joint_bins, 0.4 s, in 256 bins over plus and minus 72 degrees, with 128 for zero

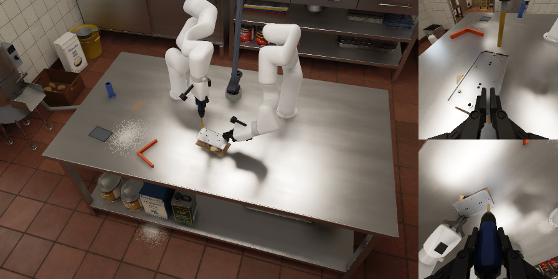R joints -44 -41 64 120 36 82 46, 382 -75 1035, 1 -1 -100, -61 -79 0, 32. L joints 76 18 -59 150 106 70 -154, 393 64 840, 10 -88 -47, -99 -11 0, 6. Camera 1519 353 2156, -62 -22 -76, -28 96 -4

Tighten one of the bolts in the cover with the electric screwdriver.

130 126 131 132 131 124 130 2 128 128 128 128 128 128 128 23
